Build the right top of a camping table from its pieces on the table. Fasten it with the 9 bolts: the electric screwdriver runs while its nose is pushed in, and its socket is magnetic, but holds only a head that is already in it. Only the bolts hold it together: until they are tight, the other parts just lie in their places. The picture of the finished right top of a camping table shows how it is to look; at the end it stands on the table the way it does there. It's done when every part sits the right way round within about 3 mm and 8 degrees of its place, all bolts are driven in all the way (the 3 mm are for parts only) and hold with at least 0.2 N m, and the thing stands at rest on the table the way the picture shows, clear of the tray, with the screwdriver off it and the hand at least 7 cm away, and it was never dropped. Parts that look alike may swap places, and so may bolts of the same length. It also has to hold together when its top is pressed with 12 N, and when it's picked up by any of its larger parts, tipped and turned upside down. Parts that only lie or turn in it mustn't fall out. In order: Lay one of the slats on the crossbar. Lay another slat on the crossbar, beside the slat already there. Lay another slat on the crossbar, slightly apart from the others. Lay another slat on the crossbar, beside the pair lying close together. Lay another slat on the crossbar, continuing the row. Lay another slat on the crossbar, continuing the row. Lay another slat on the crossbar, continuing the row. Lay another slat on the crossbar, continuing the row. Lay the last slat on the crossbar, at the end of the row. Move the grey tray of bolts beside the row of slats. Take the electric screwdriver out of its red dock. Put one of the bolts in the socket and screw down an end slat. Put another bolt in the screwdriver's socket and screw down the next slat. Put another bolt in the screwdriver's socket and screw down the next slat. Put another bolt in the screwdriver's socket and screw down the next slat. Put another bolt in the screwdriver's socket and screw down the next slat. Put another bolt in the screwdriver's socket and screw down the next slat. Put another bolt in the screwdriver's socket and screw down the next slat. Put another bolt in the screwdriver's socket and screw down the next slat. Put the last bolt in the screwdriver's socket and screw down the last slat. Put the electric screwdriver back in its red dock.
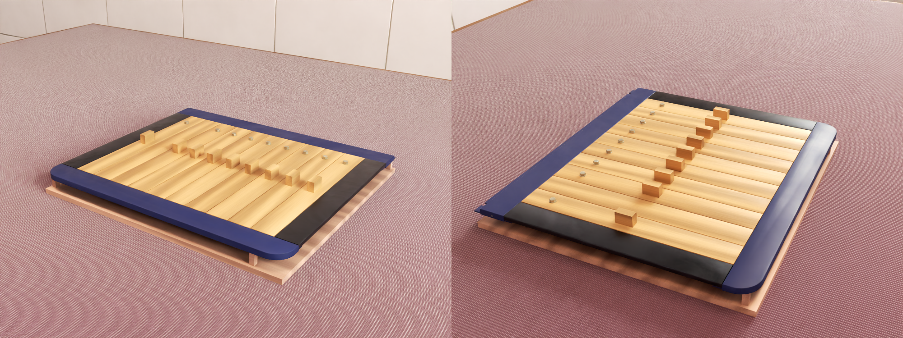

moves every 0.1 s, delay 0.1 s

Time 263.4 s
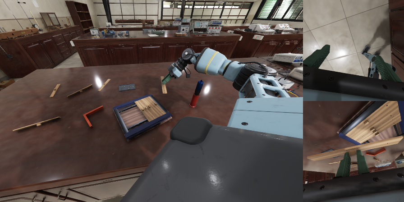C541 R520591402436577499501499400017e599548339 L390596154500600500538500593110e439497114 E451541

R462522470500486501500
R464524469500486500500
R464523470500486500500
R464524470500486499500e476512510
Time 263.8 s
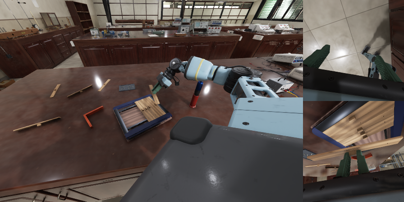C541 R503601389438577485523499403017e592553343 L390597154500600500538500593110e439497114 E451541

R465523471500486499500
R467520473500487500500
R471521475500489500500
R474522479500491500500
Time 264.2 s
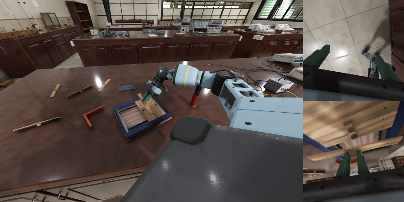C541 R488611377443577472542499409017e581558347 L390597154500600500538500593110e439497114 E451541

R483518486500494500500
R492512493500497500500
R498506498
hold
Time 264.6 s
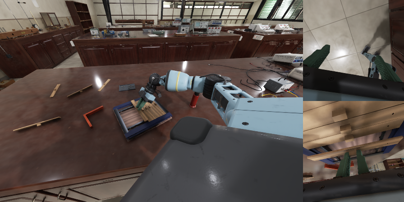C541 R480618370446577467551499414017e574563348 L390597154500600500538500593110e439497114 E451541

hold
hold
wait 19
R500501500
R500504500501499501500
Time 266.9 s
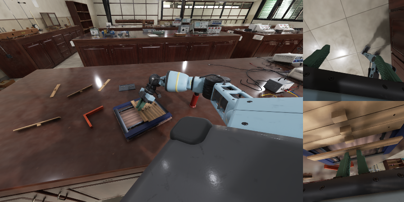C541 R480619370446577467551499414017e574563348 L390597154500600500538500593110e439497114 E451541

R500506500501499502500
R500507500501500502500
R501507500501500502500
R501505499
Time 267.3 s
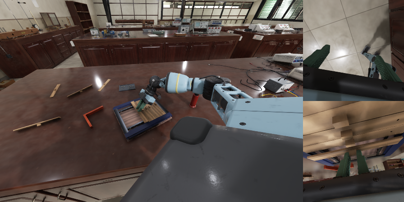C541 R480622370444576468552502414017e574564348 L390597154500600500538500593110e439497114 E451541

R501503499500500500500
R501502499
R501502499499500499500
R500503499
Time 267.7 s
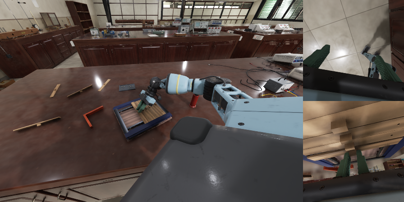C541 R480623370444576468552502414017e575565347 L390597154500600500538500593110e439497114 E451541

R500503499499500499500
R500502500499500499500
R501501501
R501501501
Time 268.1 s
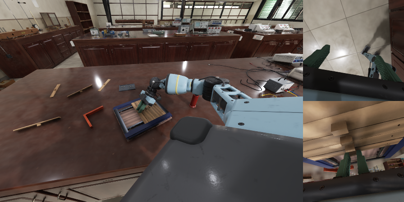C541 R480624370445576467552500414017e574565348 L390597154500600500538500593110e439497114 E451541

R501501501
R502501501
hold
hold
hold
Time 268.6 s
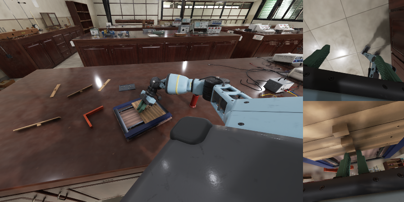C541 R481624370445576467552500414017e574565348 L390597154500600500538500593110e439497114 E451541

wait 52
R500501500500500500515
R500501500500500500514
hold
hold
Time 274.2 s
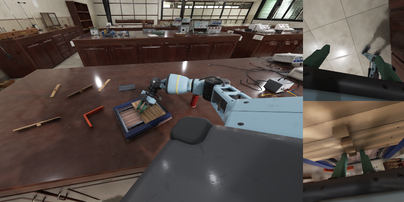C541 R481624370445576467552500414031e574565347 L390597154500600500538500593110e439497114 E451541

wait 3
R500498500
R500494500
R502487500501499500500
R505481498502497499500
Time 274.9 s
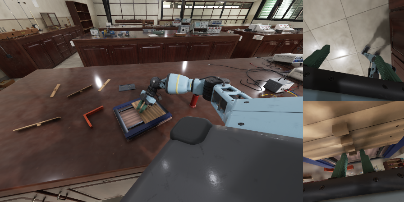C541 R481623370445576467552500414031e574565347 L390597154500600500538500593110e439497114 E451541

R515479493508491499500
R527480488514484499500
R538482483519478498500
R544484480521473496500
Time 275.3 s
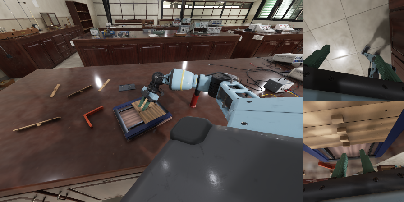C541 R487614367450581469563509423031e581560347 L390597154500600500538500593110e439497114 E451541

R546485480521471495500
R546485480520470495500
R547484479518469494500
R548483479517468492500
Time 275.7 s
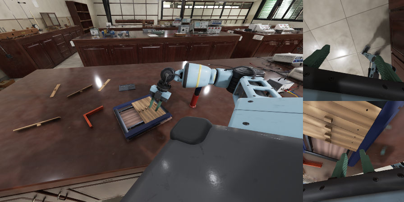C541 R507607358467592479589523461031e596550341 L390597154500600500538500593110e439497114 E451541

R549482479515466491500
R551482478514465490500e528485477
R547484480512467490500
R541487482509470490500
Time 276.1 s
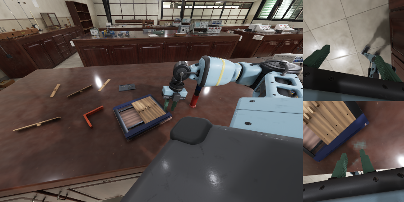C541 R528599349487599491598514514031e609542331 L390596154500600500538500593110e439497114 E451541

R530493488506478492500
R517500493503487494500
R508501497
R502500499500499499500
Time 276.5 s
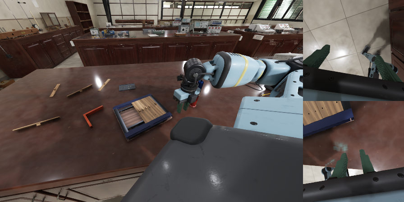C541 R541595343500600500589500546031e616537324 L391596154500600500538500593110e440497114 E451541

hold
hold
hold
B501501495
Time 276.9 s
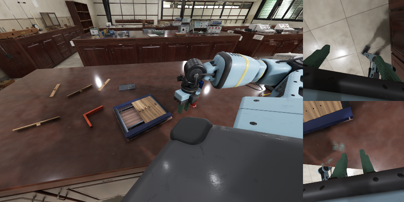C541 R542595343501600500588500547031e616537323 L391596154500600500538500593110e440497114 E451541

B503505482
B505509466
B507513452
B509516441
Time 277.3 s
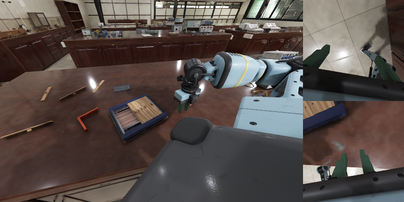C541 R542595343501600500588500547031e615537325 L391596154500600500538500593110e442497113 E451541

B511518433
B511518431
B511517432
B510516437
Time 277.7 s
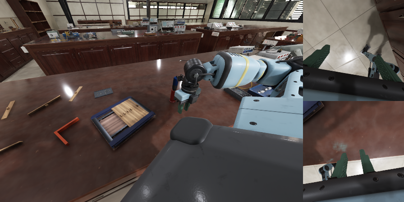C541 R542595343501600500588500547031e615537326 L391596154500600500538500593110e443496113 E451541

B508514445
B506511459
B504507474
B502503488
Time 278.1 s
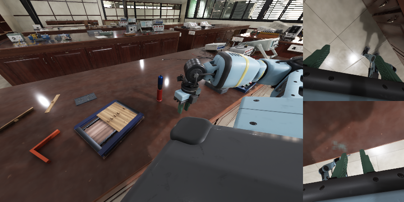C541 R542595343501600500588500547031e616537324 L391596154500600500538500593110e441497114 E451541

B500503490
B500506479
B501511462
B501516448
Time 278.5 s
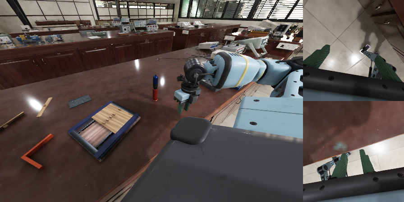C541 R542596342500600499588500547031e614537325 L390596154500600500538500593110e441496113 E451541

B502519439
B502521432
B502521430
B502520432
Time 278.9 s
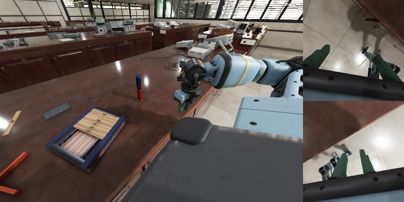C541 R542595343501600500588500547031e614537327 L391596154500600500538500593110e443497113 E451541

B502518439
B502516447
B501512460
B500507476
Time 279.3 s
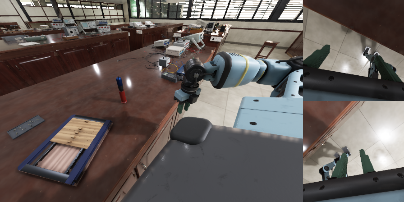C541 R542595343501600500588500547031e615537325 L391596154500600500538500593110e442497113 E451541

B500502491
hold
hold
hold
